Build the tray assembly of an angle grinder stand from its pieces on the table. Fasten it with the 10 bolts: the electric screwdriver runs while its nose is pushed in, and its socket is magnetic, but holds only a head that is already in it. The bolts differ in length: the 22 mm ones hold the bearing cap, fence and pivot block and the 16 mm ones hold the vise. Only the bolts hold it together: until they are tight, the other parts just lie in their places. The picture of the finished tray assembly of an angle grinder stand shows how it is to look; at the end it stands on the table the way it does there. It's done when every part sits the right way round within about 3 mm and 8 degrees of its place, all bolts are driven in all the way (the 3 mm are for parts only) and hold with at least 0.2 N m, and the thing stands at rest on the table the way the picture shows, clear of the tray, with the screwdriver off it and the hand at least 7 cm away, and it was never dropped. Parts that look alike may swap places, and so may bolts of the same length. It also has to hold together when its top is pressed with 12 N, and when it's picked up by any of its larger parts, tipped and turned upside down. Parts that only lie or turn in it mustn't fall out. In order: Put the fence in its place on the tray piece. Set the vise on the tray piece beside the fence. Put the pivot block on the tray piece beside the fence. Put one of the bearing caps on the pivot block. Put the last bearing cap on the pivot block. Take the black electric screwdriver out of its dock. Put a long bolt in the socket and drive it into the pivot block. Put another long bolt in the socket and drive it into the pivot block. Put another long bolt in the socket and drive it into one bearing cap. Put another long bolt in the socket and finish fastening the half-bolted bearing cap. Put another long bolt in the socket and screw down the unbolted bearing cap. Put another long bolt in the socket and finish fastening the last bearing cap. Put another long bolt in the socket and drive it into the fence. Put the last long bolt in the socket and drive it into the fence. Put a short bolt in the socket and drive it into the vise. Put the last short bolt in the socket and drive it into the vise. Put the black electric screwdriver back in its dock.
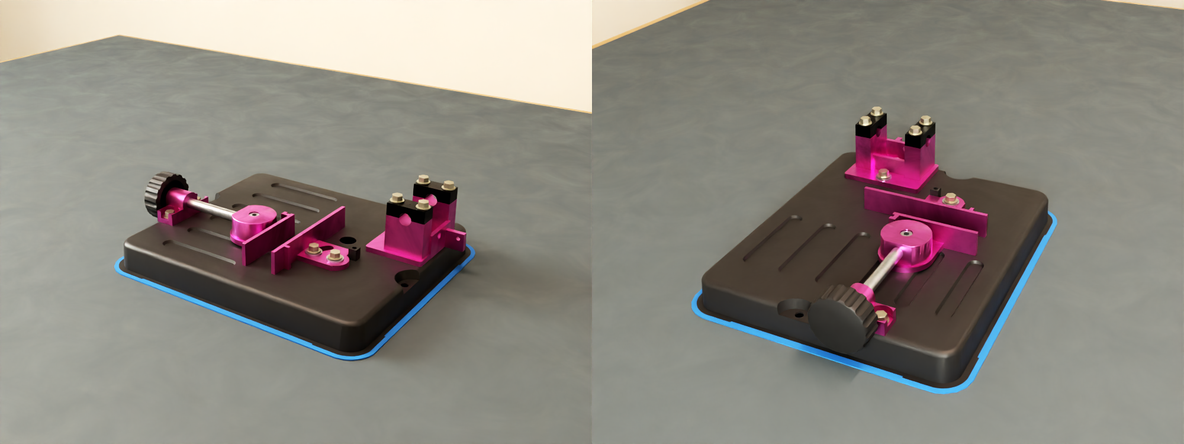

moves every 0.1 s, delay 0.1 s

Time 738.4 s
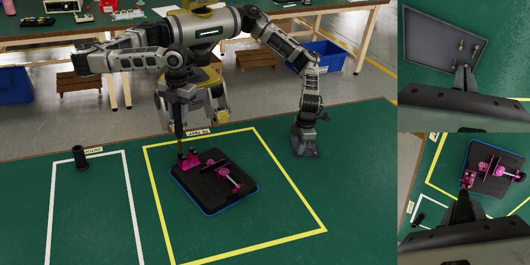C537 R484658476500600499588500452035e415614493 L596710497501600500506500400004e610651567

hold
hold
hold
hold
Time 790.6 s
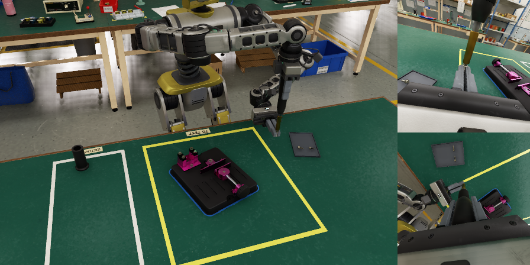C537 R571648496500600500506500400035e500602499 L571688495520515403402500480004e614662594

R500502500
R500502500500502500500
R500501500500515500500
R500501500500530500500
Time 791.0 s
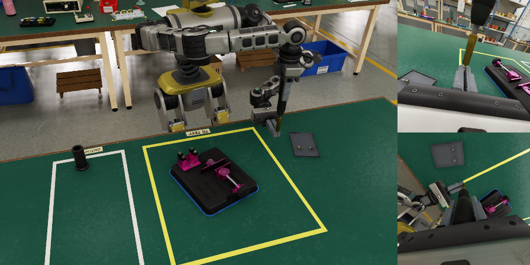C537 R571649496500600500497500400035e500603499 L571688495520515403402501480004e614662594

R500500501500538500500
R500499501500539500500
R500499500500539500500
R500500500500540500500
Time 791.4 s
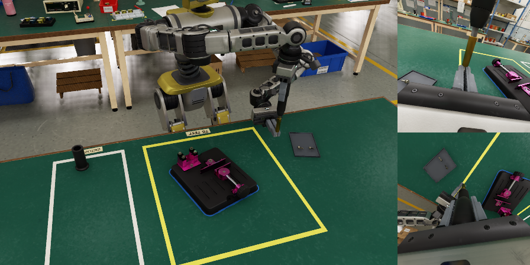C537 R571649496500600500443500418035e500602499 L571688495520515403402500480004e614662594

R500500500500540500500
R500500500500536500500
R500500500500515500500
R500500500500493500500
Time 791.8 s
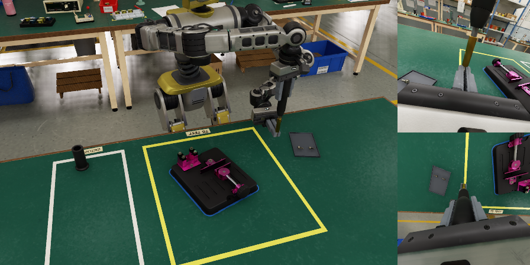C537 R571649496500600501413500450035e499601499 L571688495520515403402500480004e614662594

R500500500500488500500
hold
hold
hold
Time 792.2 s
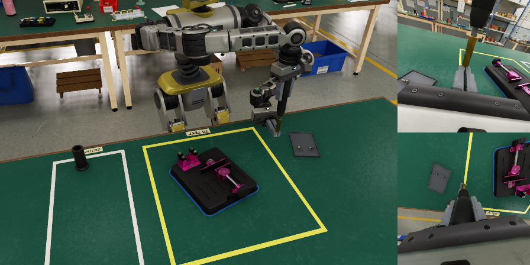C537 R571649496500600501419500442035e500602499 L571688495520515403402500480004e614662594

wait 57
L500499500500500500514
L500499500500500500508
hold
R500499500
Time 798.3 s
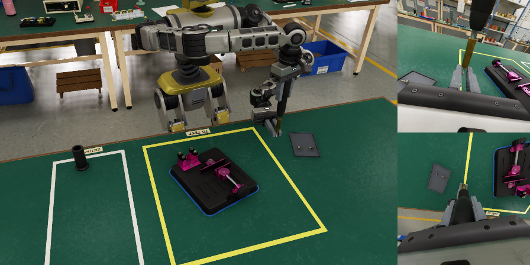C537 R571650496500600501419500442035e500602499 L571688495520515403402500480012e614662594

R500497501 L500501502
R500494501 L499500506
R498490500 L499500510502500502500
R492489497 L501500512504499506500
R484491493e484491491 L504502511508498510500e507490505
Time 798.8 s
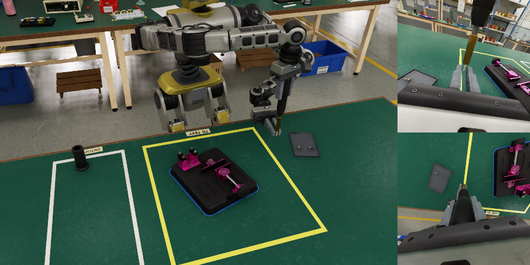C537 R571647496500600500419500442035e498600498 L571688498520517403402499480012e615661597

R474496489 L508504508512496515500
R464501485 L511505504514494519500
R455505484 L513506501516492521500
R451507483 L514507500517491522500
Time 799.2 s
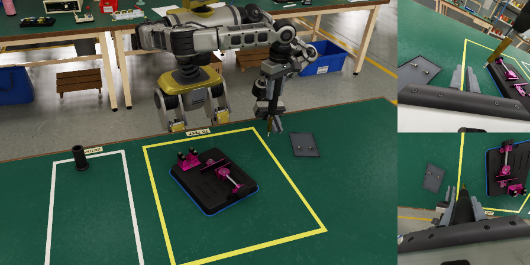C537 R558647491500600500419500442035e483599490 L575690501520539410406480471012e619655597

R450509482 L514508500518490522500
R451509481 L514509500519488521500
R451509479 L514508501519486520500
R452509479 L514507502519485519500
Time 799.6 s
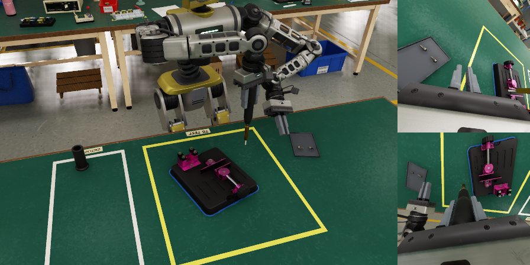C537 R536651484500600500419500442035e461602484 L582693501516567428422463449012e621649594

R454509480 L514507502519485518500
R460510483 L513506501519484516500
R468511487 L513505501520482514500
R479511492 L513505502520481513500
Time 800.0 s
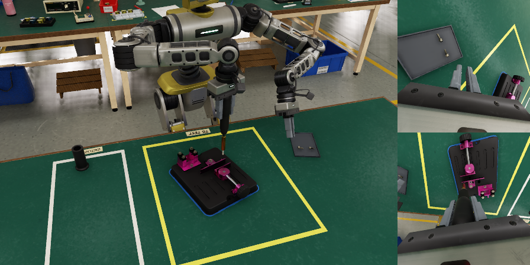C537 R517655476500600501419500442035e444606483 L588696501511588453448465422012e621646586

R489509495 L513505503520481512500
R496507498 L513504503520481510500
L512503503519482508500
L510502502516484506500
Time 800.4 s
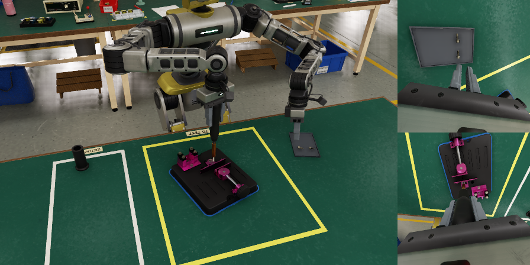C537 R513660474500600501419500442035e442607483 L593697502505599484477485404012e618645577

L508502502512488504500
L505501501508492502500
hold
hold
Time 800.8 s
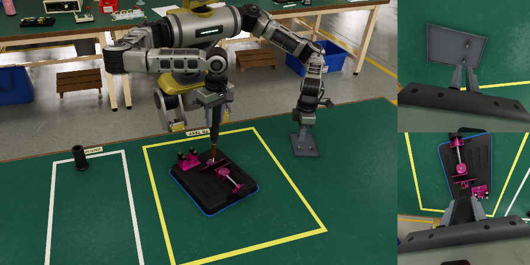C537 R513659474500600501419500442035e442607483 L596698503500600501493501400012e615645572

hold
L501500500500500500500
hold
hold
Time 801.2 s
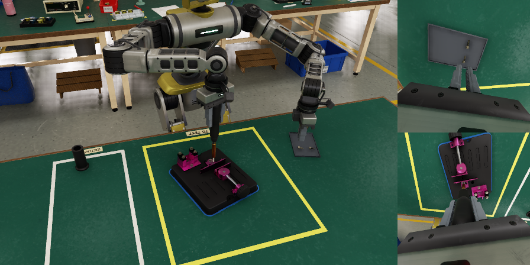C537 R513659474500600501419500442035e442607483 L596698503501600501493501400012e615645572

hold
hold
hold
hold
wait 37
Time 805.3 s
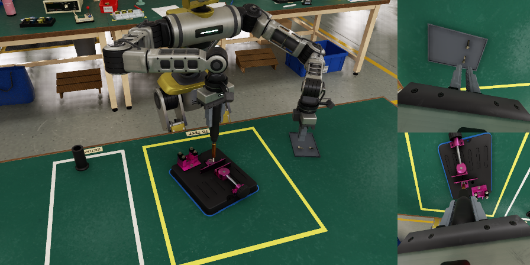C537 R513659474500600501419500442035e442607483 L596698503501600501493501400012e615645572

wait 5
R501500500
R501501500
R501503500
R501504500
R500505500
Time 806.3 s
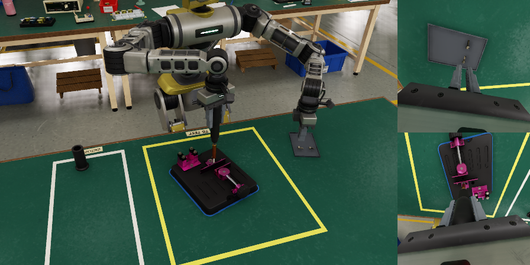C537 R514661474500600501419500442035e442608483 L596698503501600501493501400012e615645572

R500504500
R500503500
hold
R500501500
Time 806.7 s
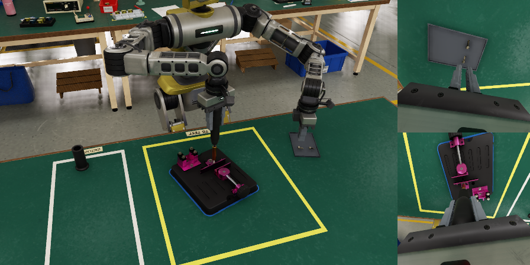C537 R514663474500600501419500442035e442609483 L596698503501600501493501400012e615645572

hold
hold
R500499500
hold
hold
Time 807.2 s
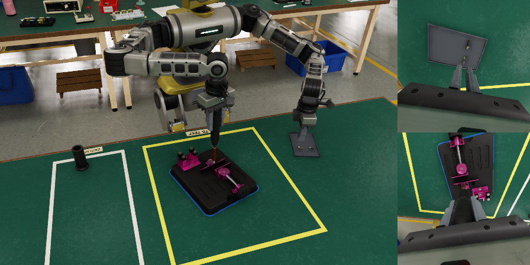C537 R514663474500600501419500442035e442609483 L596698503501600501493501400012e615645572

hold
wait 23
R500501501 L501503500500501500500
R500503501 L503508500
R500505500 L506514500500502500500
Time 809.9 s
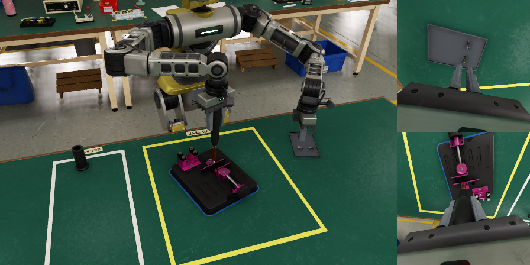C537 R514664474500600501419500442035e442609483 L597699503501600501493501400012e615645572

R500506500 L507517499500503500500
R501506500 L506518499500503500500
R501505500 L505517499500502500500
R500505500 L504513499
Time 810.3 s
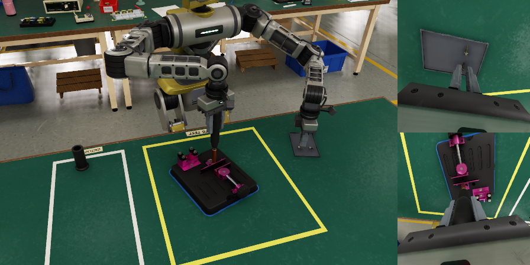C537 R514666474499600500419500442035e443610483 L599706502501600501489501401012e614648572

R500507500 L502510500500501500500
R500507500 L500507500e501499500
Re500500500 L500504500
hold
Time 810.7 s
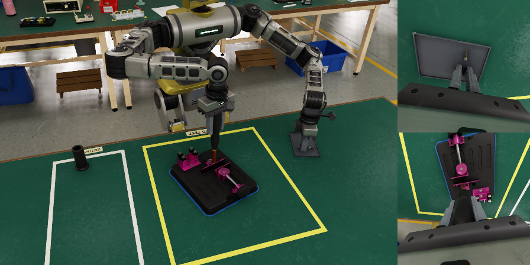C537 R514667474499600500419500442035e443610483 L600710502501600501488501401012e614648572

hold
L500500500500500500488
R500505500
hold
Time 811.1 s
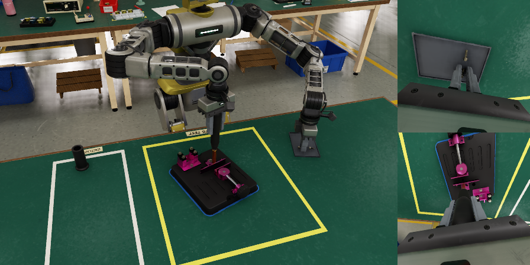C537 R514667474499600500419500442035e443610483 L600710502501600501488501401012e614648572

R500505500
hold
hold
hold
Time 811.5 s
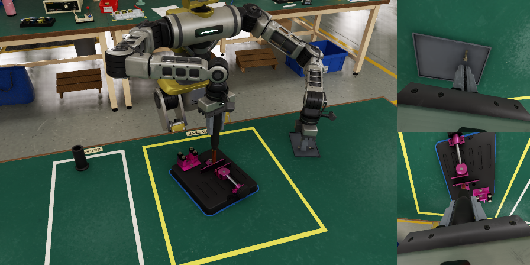C537 R514667474499600500419500442035e443610483 L600710502501600501488501401004e614648572

hold
R500505500
hold
R500505500
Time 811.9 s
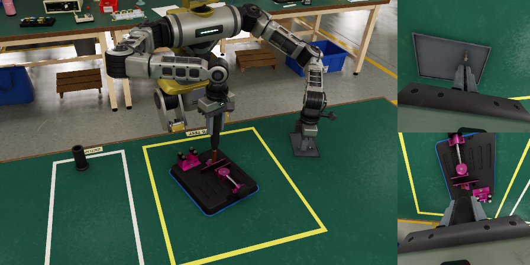C537 R514667474499600500419500442035e443610483 L600710502501600501488501401004e614648572

hold
R500505500
hold
R500505500
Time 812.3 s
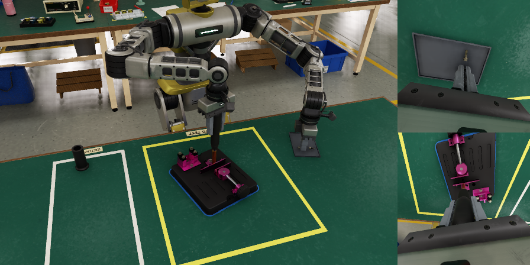C537 R514668474499600500419500442035e443610483 L600710502501600501488501401004e614648572

hold
hold
hold
R500505500
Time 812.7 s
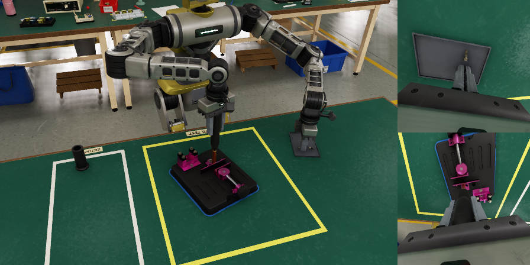C537 R514668474499600500419500442035e443610483 L600710502501600501488501401004e614648572

hold
hold
hold
R500505500
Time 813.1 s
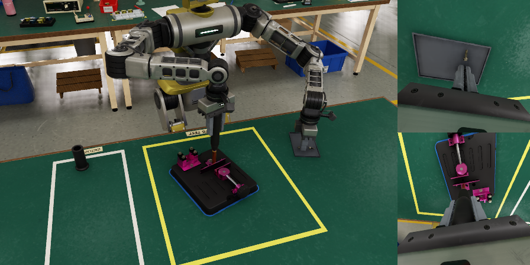C537 R514668474499600500419500442035e443611483 L600710502501600501488501401004e614648572

hold
L500501500
hold
hold
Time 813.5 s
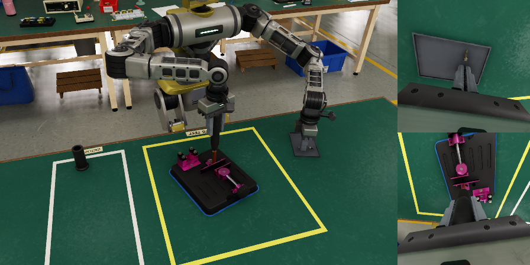C537 R514668474499600500419500442035e443611483 L600710502501600501488501401004e614648572

R500505500
hold
R500505500
hold
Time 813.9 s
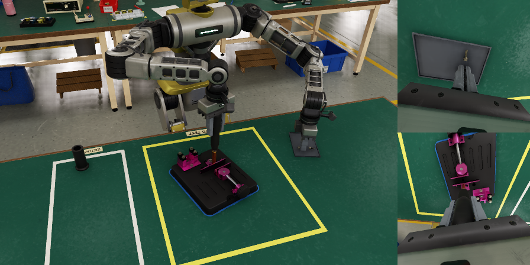C537 R514668474499600500419500442035e443611483 L600710502501600501488501401004e614648572

R500505500
hold
hold
hold
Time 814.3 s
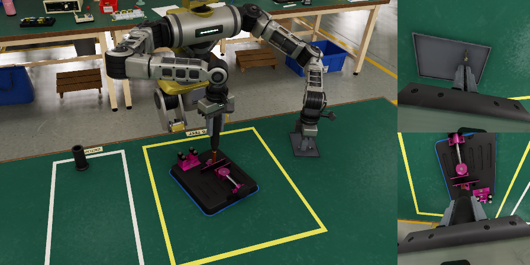C537 R514669474499600500419500442035e443611483 L600710502501600501488501401004e614648572

hold
hold
hold
hold
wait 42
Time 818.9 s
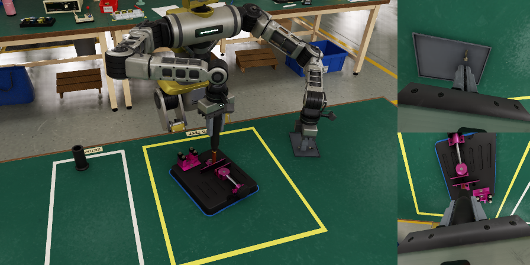C537 R514669474499600500419500442035e443611483 L600710502501600501488501401004e614648572

hold
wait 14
L500499500
R500503500 L500494500
R501500500 L499489499499499501500
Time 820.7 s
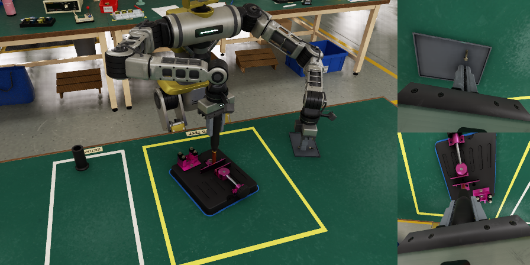C537 R514668474499600500419500442035e443611483 L600709502501600501488501401004e614647572

R501497500 L496484499497497504500
R501492500 L493482499495494507500
R500485500 L489482498492491511500
R500476500 L484483497489489515500
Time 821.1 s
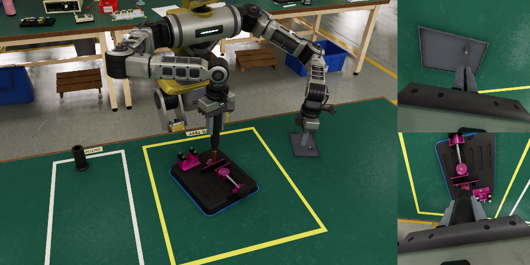C537 R514665474500600501419500442035e443609483 L597702502491599493497492400004e617646576

R500476500 L480486497488487518500
R500479500 L478488497488486521500
R501486501 L477488496488486522500
R503491502 L477486496488487523500
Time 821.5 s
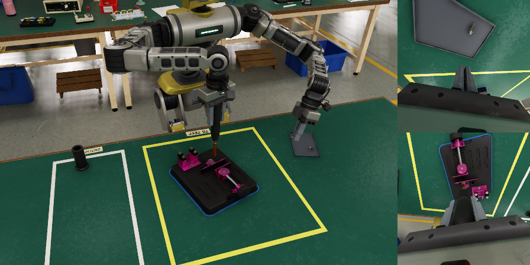C537 R514657474500600501419500442035e443606483 L588696500466590471521478405004e619650587

R509492505 L478485496490488524500
R518490508 L479485496491488524500
R528486513 L480485496491489524500
R536482517 L479485497492490526500
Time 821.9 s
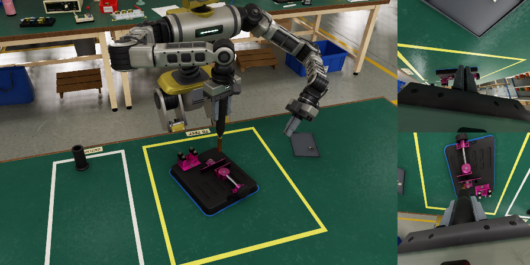C537 R521653477500600501419500442035e450604483 L578689499444568452546477414004e618655597

R541480519 L480485498493492526500
R543479520e543484507 L480485498493493526500
R543478520 L482485498494494525500
R543478521499500499500 L484487498495495522500
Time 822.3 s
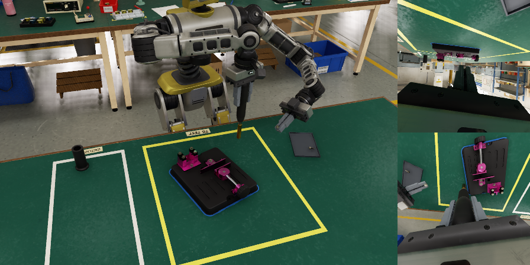C537 R540644485499600501419500442035e468598486 L570683498430538440562491422004e614662603

R544478521 L489490499496496517500
R543478521 L492493500497498512500
R540481520
R534487518
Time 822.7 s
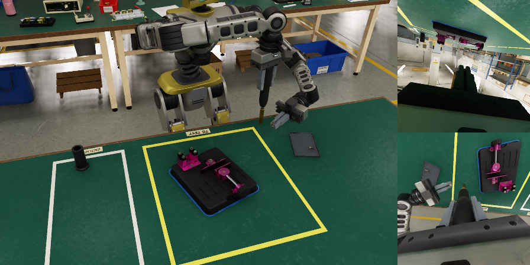C537 R558635494500600500419500442035e487593494 L566680498426522436565500424004e610667605

R526494513 L500500500500500500500
R518500509
R509505504
R503507501
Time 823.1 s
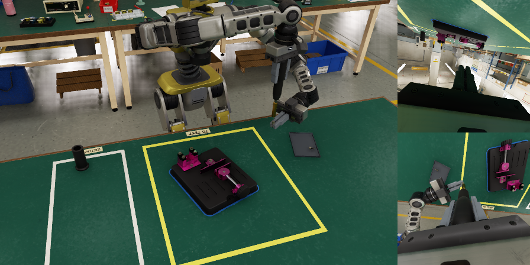C537 R567635498500600500419500442035e496593499 L567680498426522436566500424004e610667605

R500504500
hold
hold
hold
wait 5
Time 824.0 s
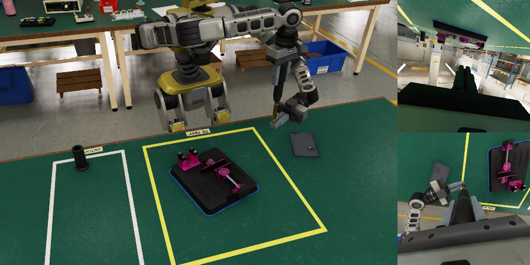C537 R567636498500600500419500442035e495593499 L566680498426522436565500424004e610667605

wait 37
R500500500
R500502500
R500505501
R500506501
R500506500
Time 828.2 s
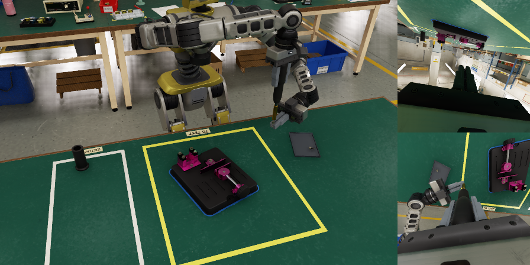C537 R567638498500600500419500441035e495594498 L566680498426522436565500424004e610667605

R500505499
R500503499
R500501500
R500501501500493500500
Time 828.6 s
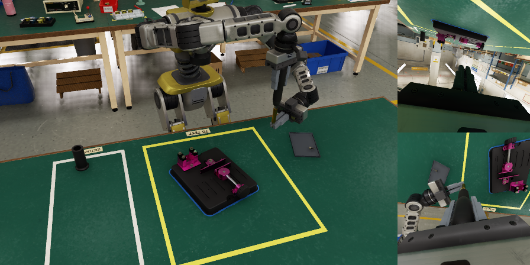C537 R567640498500600500419500442035e495595498 L567680498426522436566500424004e610667605

R500501501500477500500
R501501500500465500500
R500501500500461500500 L500498500
R500501500500460499500
